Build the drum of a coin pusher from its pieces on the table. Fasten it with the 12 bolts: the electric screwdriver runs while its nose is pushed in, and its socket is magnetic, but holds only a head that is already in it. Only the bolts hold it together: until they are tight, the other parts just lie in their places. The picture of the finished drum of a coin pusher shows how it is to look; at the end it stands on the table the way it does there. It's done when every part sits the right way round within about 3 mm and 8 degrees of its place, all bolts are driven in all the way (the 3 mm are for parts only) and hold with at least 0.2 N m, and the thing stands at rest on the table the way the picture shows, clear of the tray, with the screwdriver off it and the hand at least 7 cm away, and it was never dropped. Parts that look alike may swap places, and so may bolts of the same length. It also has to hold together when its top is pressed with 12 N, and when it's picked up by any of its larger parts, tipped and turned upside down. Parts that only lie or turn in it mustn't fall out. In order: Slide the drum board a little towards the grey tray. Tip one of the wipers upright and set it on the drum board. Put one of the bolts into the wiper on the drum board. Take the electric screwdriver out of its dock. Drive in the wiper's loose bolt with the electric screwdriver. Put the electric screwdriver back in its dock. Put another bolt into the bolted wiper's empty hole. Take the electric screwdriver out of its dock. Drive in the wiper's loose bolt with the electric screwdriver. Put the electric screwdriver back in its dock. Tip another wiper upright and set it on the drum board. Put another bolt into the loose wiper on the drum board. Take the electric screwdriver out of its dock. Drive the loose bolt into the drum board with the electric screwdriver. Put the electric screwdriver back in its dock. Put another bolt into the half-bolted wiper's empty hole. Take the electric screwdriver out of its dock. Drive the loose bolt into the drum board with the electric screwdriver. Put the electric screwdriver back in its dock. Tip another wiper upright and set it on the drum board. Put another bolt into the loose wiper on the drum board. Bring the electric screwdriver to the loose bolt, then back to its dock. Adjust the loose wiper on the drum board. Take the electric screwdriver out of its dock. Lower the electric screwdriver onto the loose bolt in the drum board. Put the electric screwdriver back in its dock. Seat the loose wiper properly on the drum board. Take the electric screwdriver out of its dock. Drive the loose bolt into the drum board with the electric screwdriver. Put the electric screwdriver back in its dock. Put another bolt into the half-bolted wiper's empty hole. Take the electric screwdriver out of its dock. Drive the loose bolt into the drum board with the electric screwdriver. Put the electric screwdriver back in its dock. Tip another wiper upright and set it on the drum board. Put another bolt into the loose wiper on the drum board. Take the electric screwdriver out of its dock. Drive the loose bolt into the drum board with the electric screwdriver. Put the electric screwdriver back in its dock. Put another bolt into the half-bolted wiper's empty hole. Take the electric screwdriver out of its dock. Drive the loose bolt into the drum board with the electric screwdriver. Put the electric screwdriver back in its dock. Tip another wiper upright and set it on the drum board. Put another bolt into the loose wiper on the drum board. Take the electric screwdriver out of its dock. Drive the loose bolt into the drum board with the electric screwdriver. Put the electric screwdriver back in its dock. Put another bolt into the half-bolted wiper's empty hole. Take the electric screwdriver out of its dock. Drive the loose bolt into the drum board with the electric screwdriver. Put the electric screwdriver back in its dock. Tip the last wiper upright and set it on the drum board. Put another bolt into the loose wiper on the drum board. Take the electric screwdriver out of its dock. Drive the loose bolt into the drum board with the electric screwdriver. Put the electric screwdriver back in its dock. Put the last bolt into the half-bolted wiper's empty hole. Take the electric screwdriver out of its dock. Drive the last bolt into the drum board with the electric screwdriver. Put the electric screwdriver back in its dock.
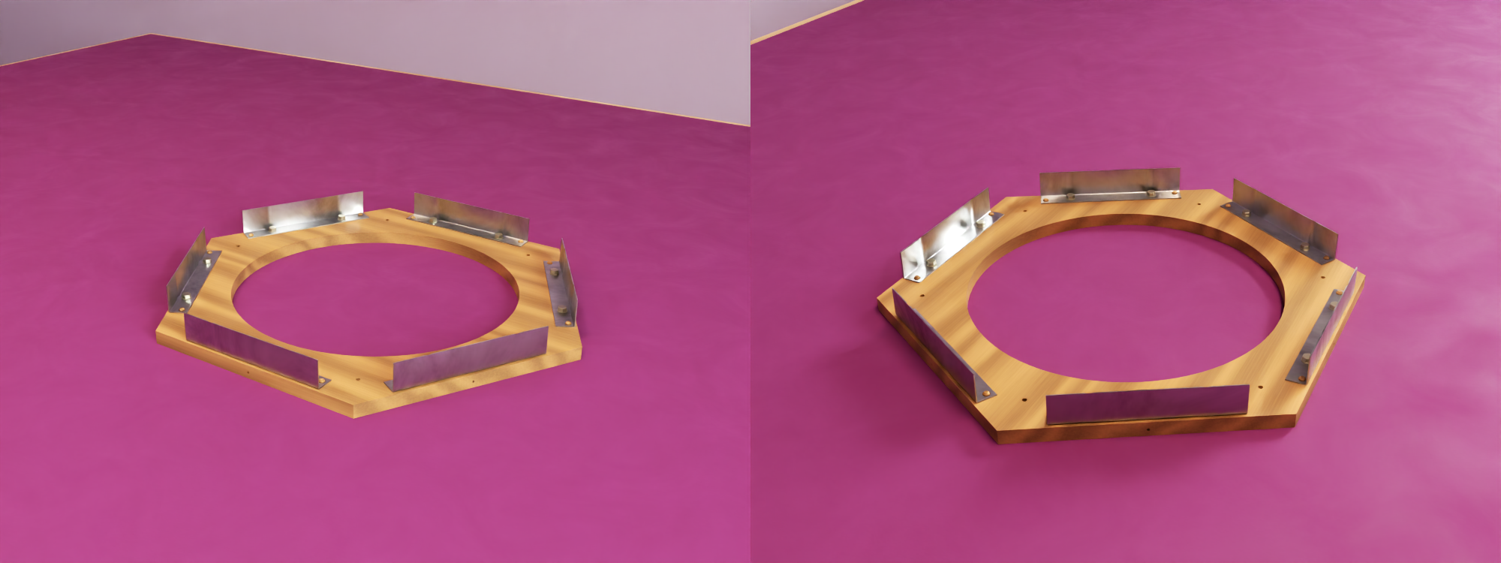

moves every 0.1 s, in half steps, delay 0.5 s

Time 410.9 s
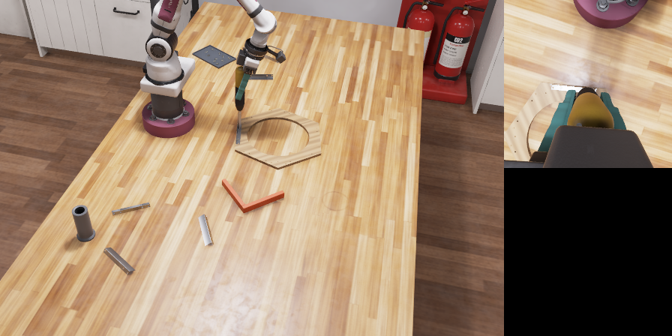C542 R494744608471596501504501600031

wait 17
R499504497503500499500
R500506496
R500506491507500499500
R501504489509500500500
R502504487511500501500
R501506485513500500500
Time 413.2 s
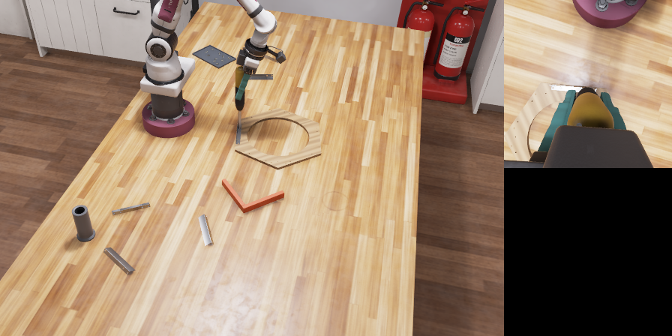C542 R494744608471596501504500600031

R501506485513500500500
R500506487513500500500
R500506487513500500500
R500508487513500502500
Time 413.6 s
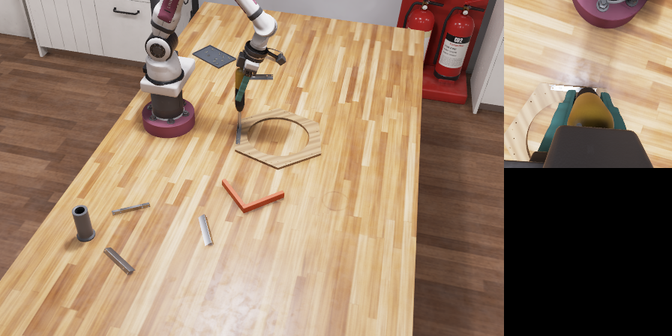C542 R494744606470595506504495600031

R501508489513500502500
R501508489511500501500
R500508491511500501500
R500508491511500501500
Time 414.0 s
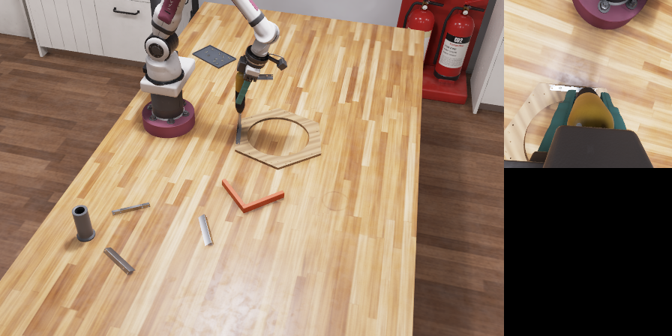C542 R494744603470594516504485599031

R500508491509502500500
R500508491509502500500
R500508491509500500500
R499508493509500500500
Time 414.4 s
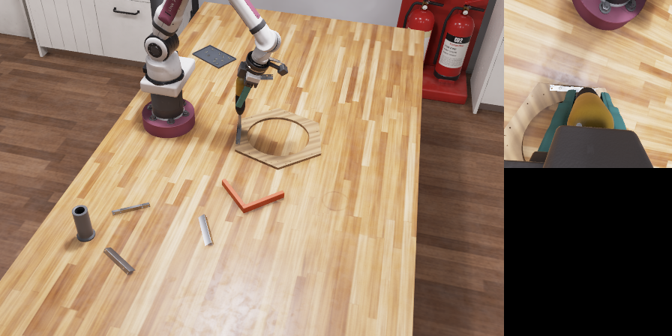C542 R494744600469592524504477597031

R499508493509500500500
R499508493508500502500
R499508493508500502500
R498508495508500502500
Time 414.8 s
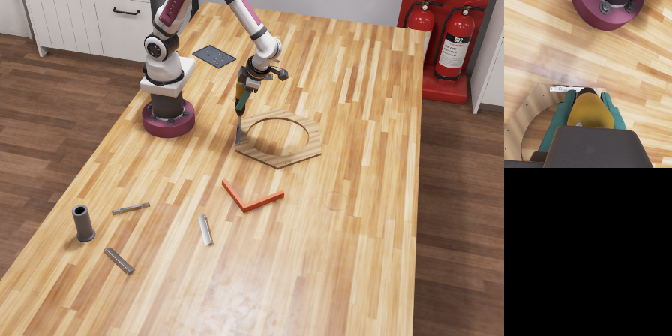C542 R494745598469590530505470595031

R498506495508500502500
R498508495506500501500
R500508496506500501500
R499506497505500503500
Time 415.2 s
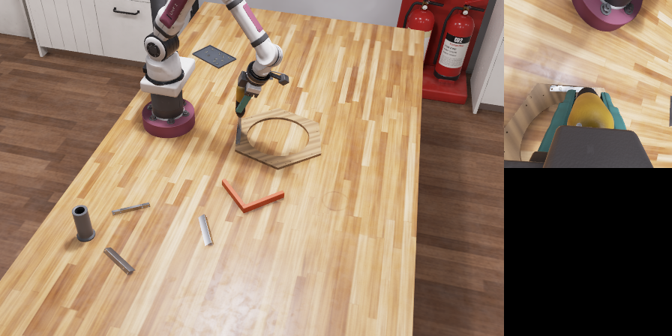C542 R494746596469588536505464593031

R498504499504500502500
R498500499
R498496499
R499494497
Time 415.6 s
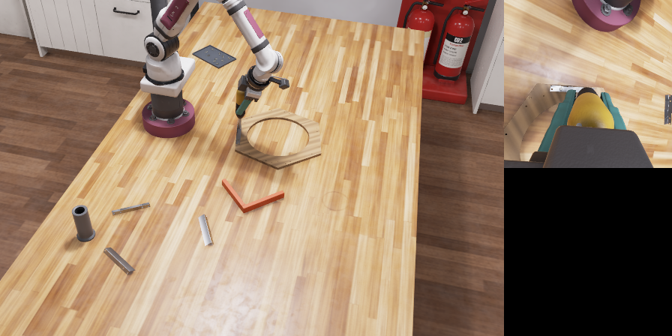C542 R495746594469586540505459591031

R500490496
R499484493
R500482491
R500482491
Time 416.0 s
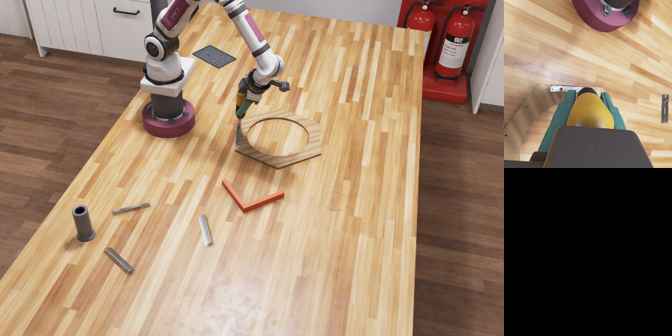C542 R495746593468585542505457590031

R501486494
hold
hold
hold
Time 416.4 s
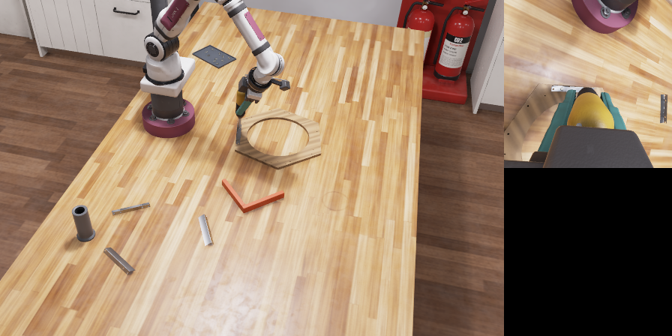C542 R495744592468585542506457590031

hold
hold
hold
hold
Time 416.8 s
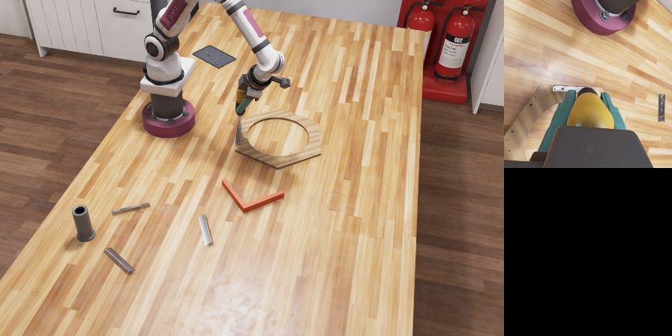C542 R495742591468585542506457590031

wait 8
R500490491
R498480477
R485476453500498496500
R465480428502494492500
R448484418501490485500
R436486416499486479500
R428488417498482477500
R426488418496480476500
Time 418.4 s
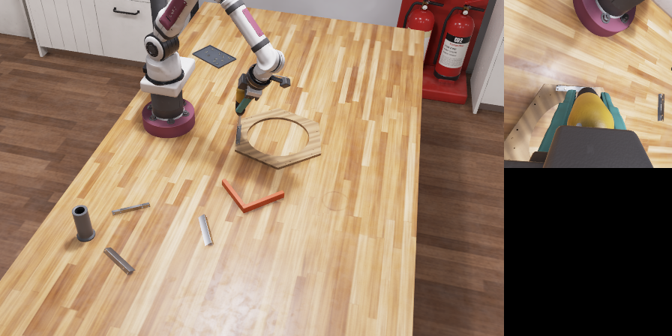C542 R494739588468585543505457590031

R423488419494478475500
R420486420492478474500
R420486422490476475500
R420486420487474476500
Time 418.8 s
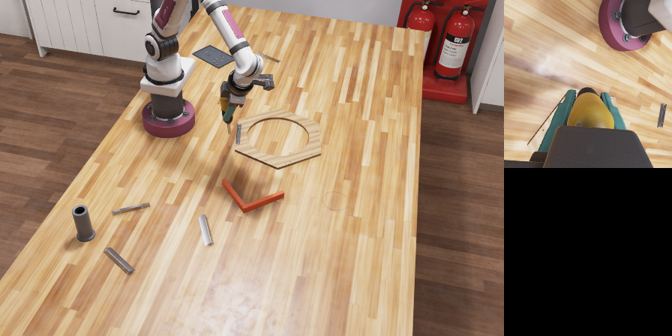C542 R481736570478589541491457590031

R420486422483474479500
R420486422483472481500
R420486422480472482500
R418484421478470485500
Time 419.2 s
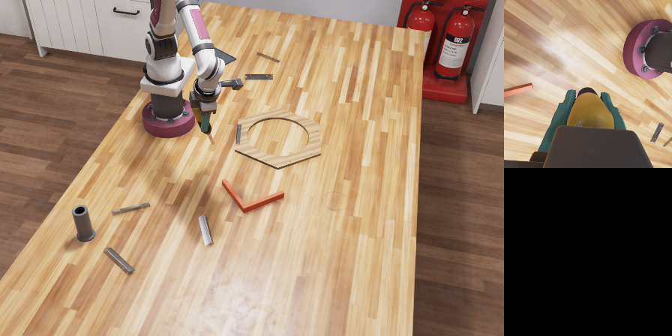C542 R465733553490593534470464588031

R415480422476470489500
R417478423476468491500
R418478426474466494500
R418478426471466500500
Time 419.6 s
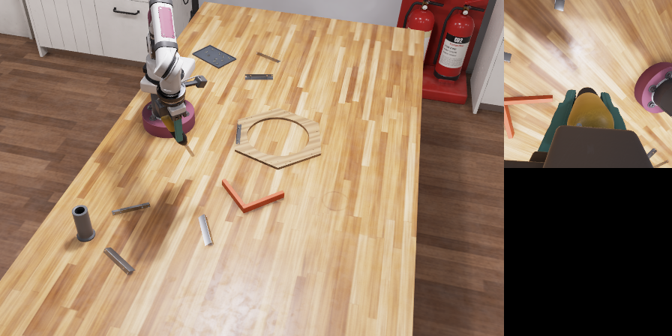C542 R449731538500597523449480584031

R418478426470466503500
R419476424470464508500
R417476423472462513500
R417476423473462520500
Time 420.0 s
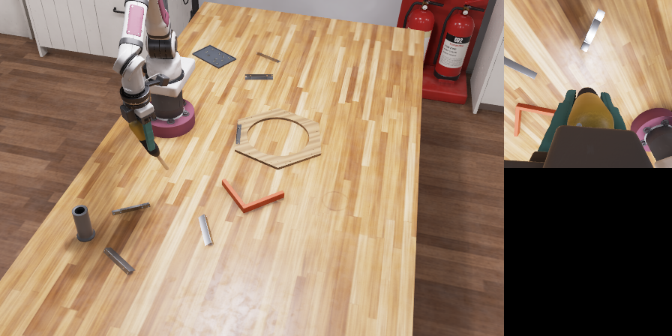C542 R434727524504599509433496574031

R422480430476466522500
R432484439479472521500
R442490455486482516500
R453494469492490512500
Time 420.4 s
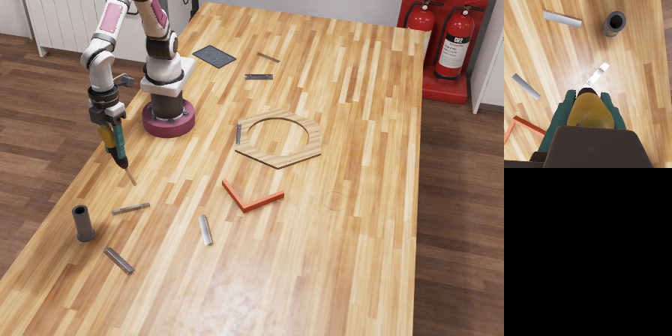C542 R415722507501599488415507552031

R464504483
R473512492
R484524497
R494534499
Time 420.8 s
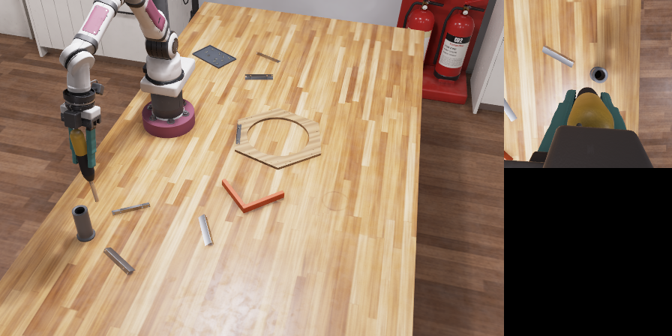C542 R400719495492596475406501533031

R500548500
R502558501
R502562501
R499560502
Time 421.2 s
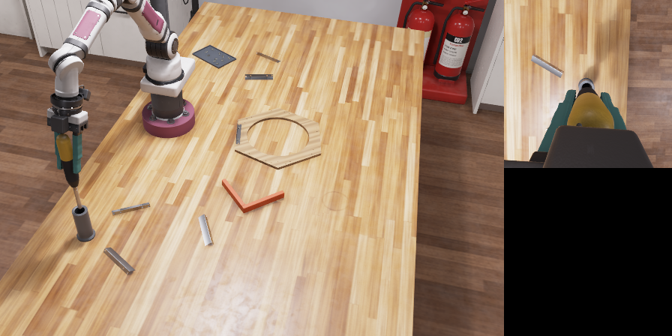C542 R394722492490596473405499532031

R499552502
R500536500
R502526501
R502518501498500499525
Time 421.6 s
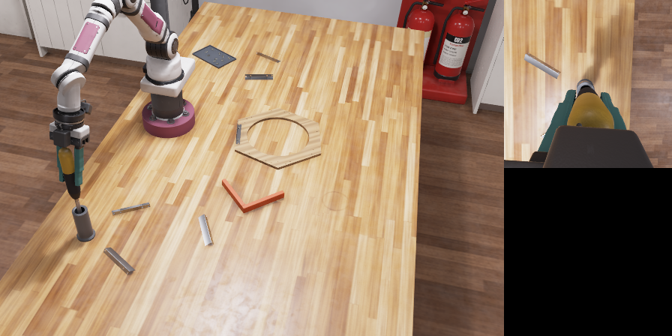C542 R395732492490596473405499532031

R500512500
hold
hold
hold
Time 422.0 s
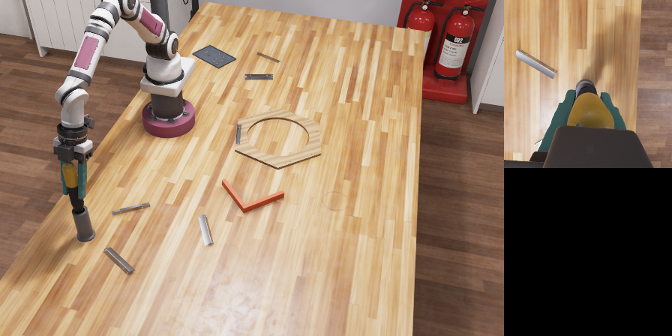C542 R394742492490596473405499532031

hold
hold
hold
hold
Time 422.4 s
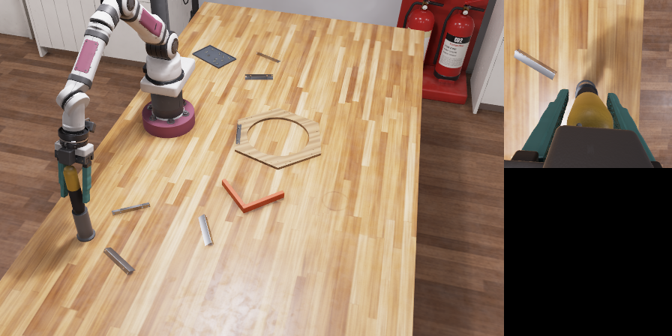C542 R394744492490596472405499532056

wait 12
R502500505
R508498521
R514494540
R522494566
R531498574504506497514
R539510545505528489500
R544522505507550481500
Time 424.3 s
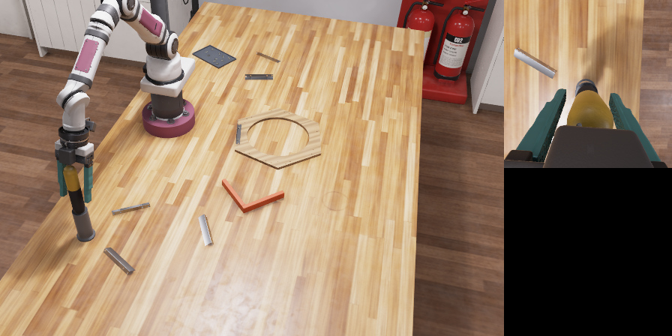C542 R395744494490596472405499532056

R542530478508566477500
R539534465510572478500
R536536457509576480500
R534536452509576482500
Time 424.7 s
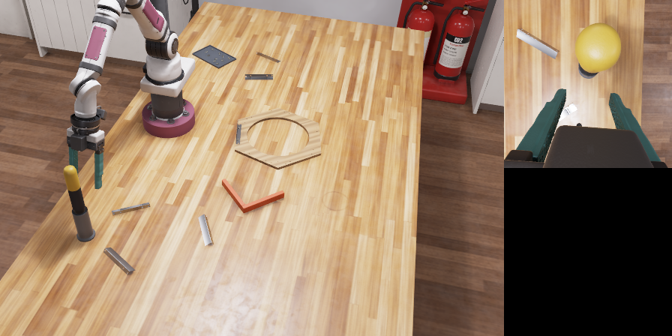C542 R400743505490596473406500535063

R532536447507576486500
R531538444509576486500
R530540441508576488500
R528538440507572490500
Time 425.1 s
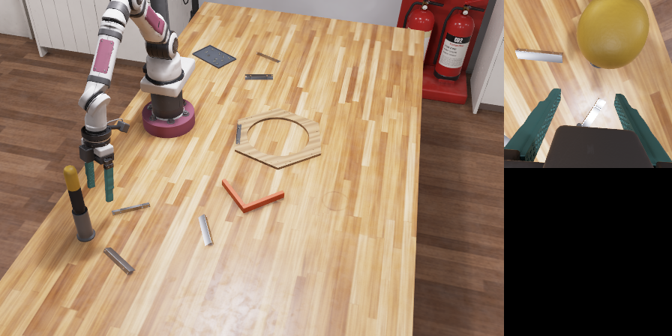C542 R409751500494598484439509579070

R525536443505566494500
R519532445504554495500
R515528450502538496500
R509524458499522497500
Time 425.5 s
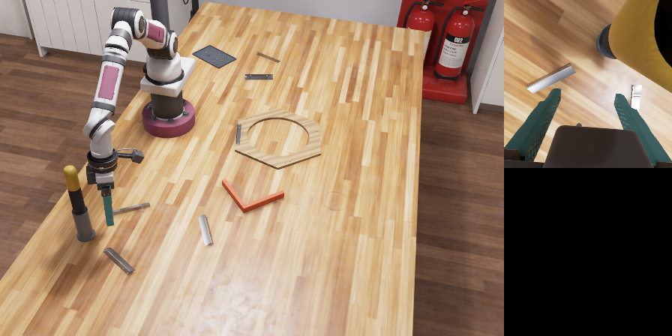C542 R415757490497600492483507598070

R504518469498510499500
R501514478498502499500
hold
R498502495
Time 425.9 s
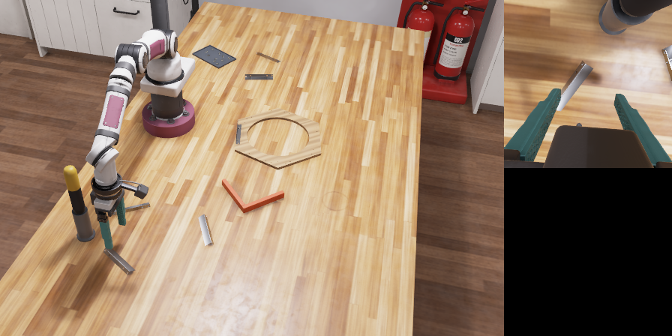C542 R420765478499600499529501596070

hold
hold
hold
hold
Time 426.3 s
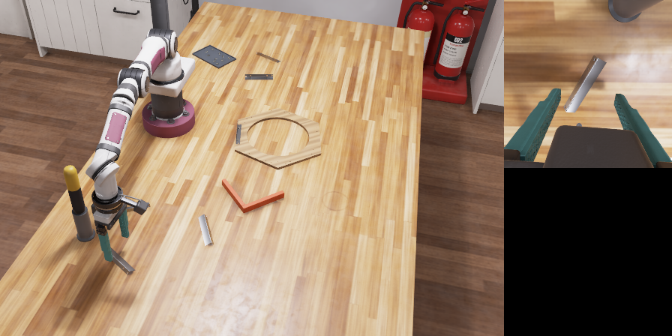C542 R421768474499600499533501594070

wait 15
R500500500500500500460
R499504497498508499460
R498510495495520497460
R495516491490534498460
R494520490486546496460
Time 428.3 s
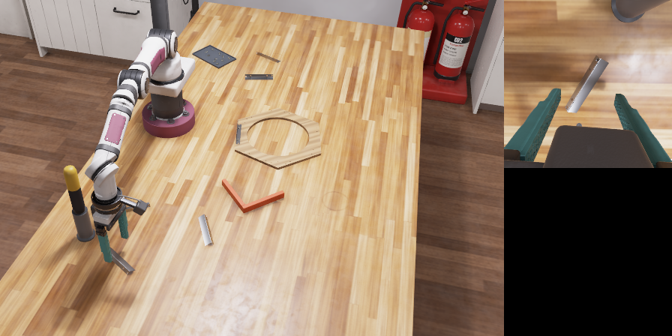C542 R421768473499600498533502594070

R493518488485546495500
R494518490486542496500
R494516493492528498500
R496516494496514500500
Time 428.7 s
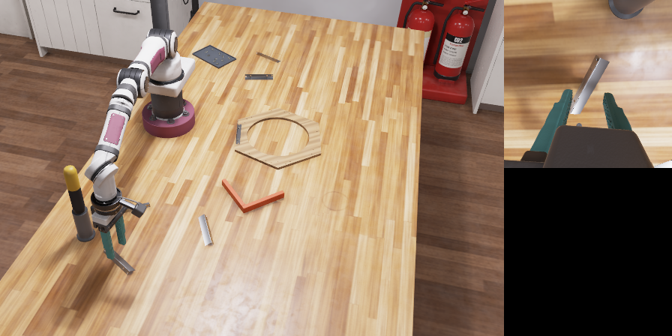C542 R420770472500600495545504589026

R500514496
R501510498
R500506500
hold
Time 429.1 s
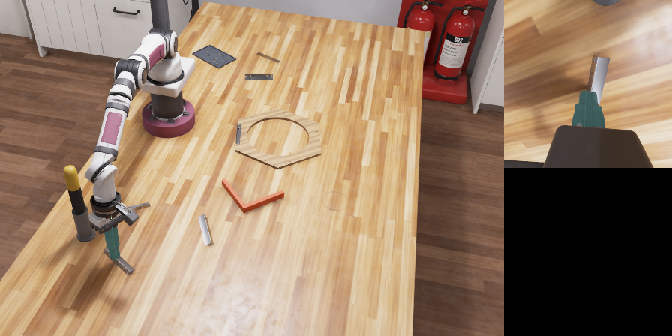C542 R419773471500599487567510573000

R500504500
hold
hold
hold
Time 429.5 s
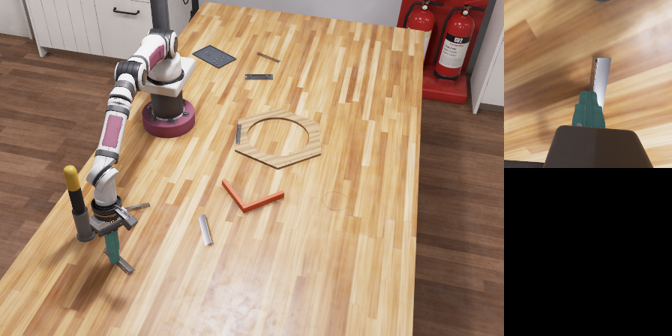C542 R419776470500599485570511571000

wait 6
R498504499
hold
R497504496
R495504496
R495504496
R495504496
R495504496
R494504495
R494504495
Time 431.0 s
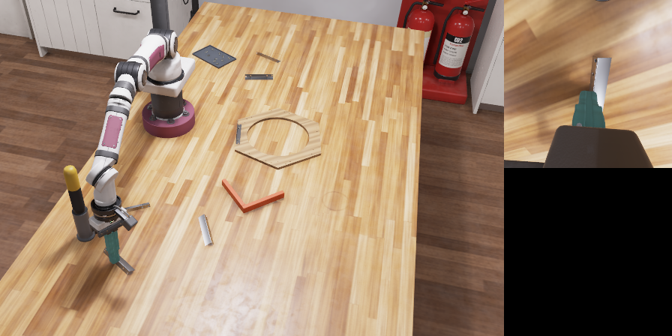C542 R419776469500599486570510571000

R494506495
R495506496
R495506496
R494506495
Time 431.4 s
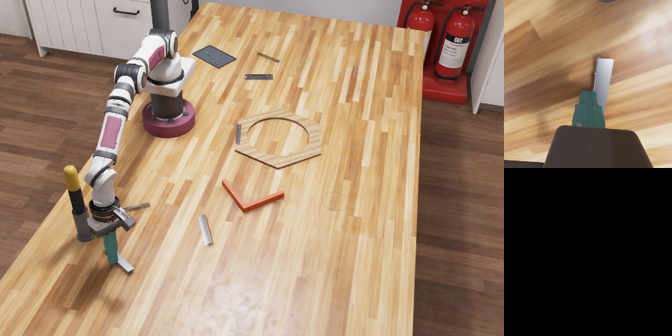C542 R418775469500599486570510571000

R494506495
R494506493
R493502492
R491500491
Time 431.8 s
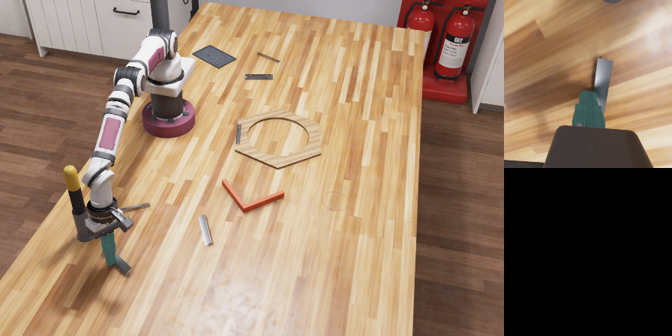C542 R417775468500599485570511571000

R492492494
R495486496
R498480499
R500480500500500500526
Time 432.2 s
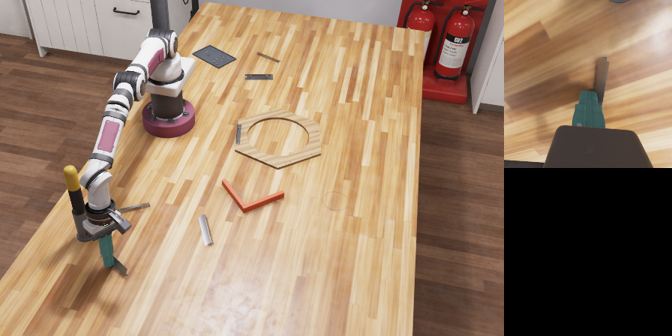C542 R416776466500599486570511571000

R506484505502500501500
R510492511506500501500
R515498516508500502500
R515502516508500502500
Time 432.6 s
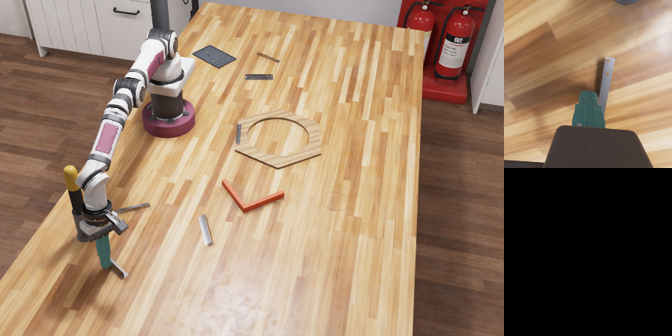C542 R415774465500599485570511571000

R512502512506500501500
hold
hold
hold
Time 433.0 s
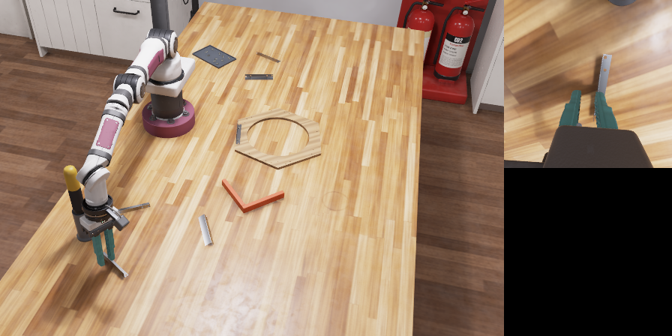C542 R416771467499599488570509571026

hold
hold
hold
hold
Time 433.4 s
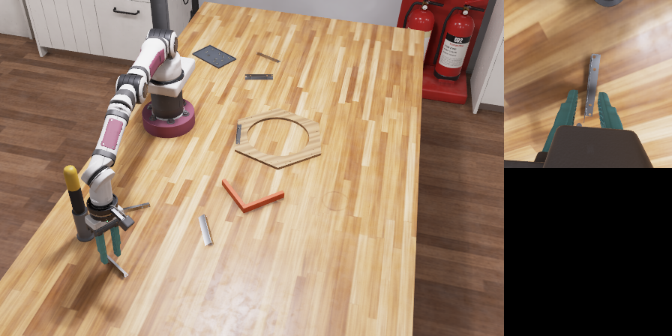C542 R418771469499600491570507571026

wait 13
R500502500500502500494
R498512499
R497522496497504501500
R497526496
R499522497
R500514500
R500506500
hold
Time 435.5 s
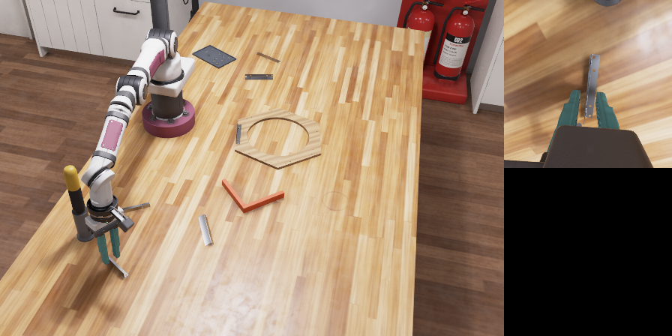C542 R418774468498600491571508570020

R500500500500500500480
hold
hold
hold
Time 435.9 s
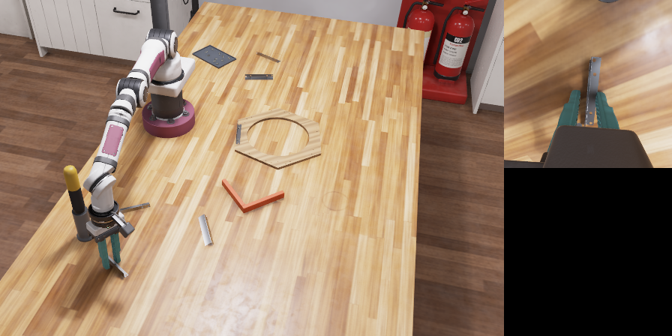C542 R418777468498599490571508570020

hold
hold
hold
hold
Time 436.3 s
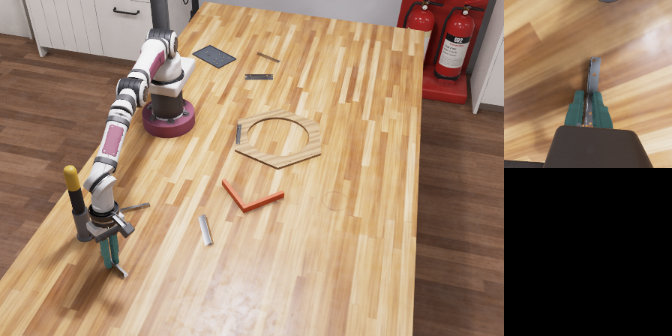C542 R418777468498599490571508570000

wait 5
R500498500
R500484500
R500466500
R510462507
R524468520
R541476535500496500500
R554482545500490500500
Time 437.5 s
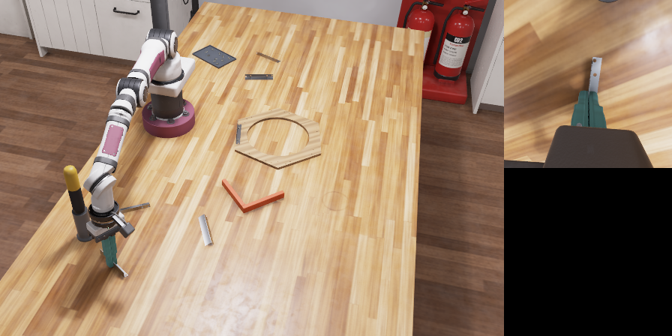C542 R418777468498599490571508570000

R570488558503482499500
R580492564504476497500
R587492570504472497500
R587492572504472497500
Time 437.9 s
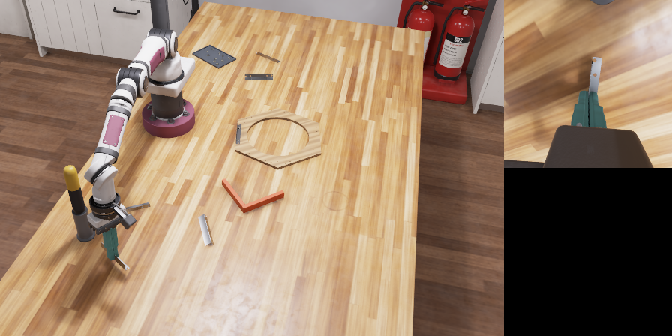C542 R421770471498599490571509570000

R589494573504470500500
R589496573504470500500
R587496572504470497500
R586496571504470497500
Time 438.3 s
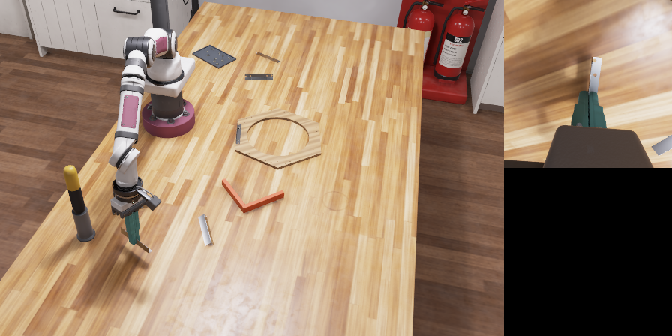C542 R433767481499599489563509577000

R588498571505470498500
R588498571505470498500
R587496572505470498500
R589496573505472498500
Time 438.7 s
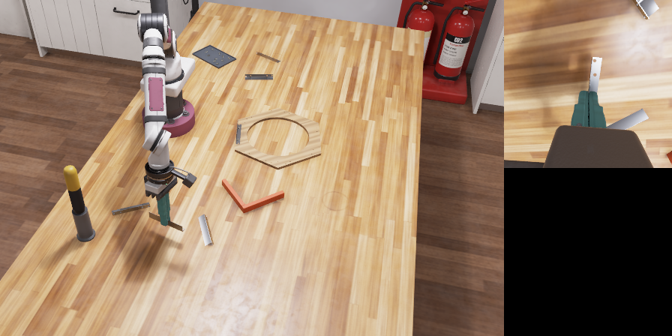C542 R453766497502600491543508590000

R592498572504472497500
R590500571504470497500
R588500571505470498500
R590500571505470498500
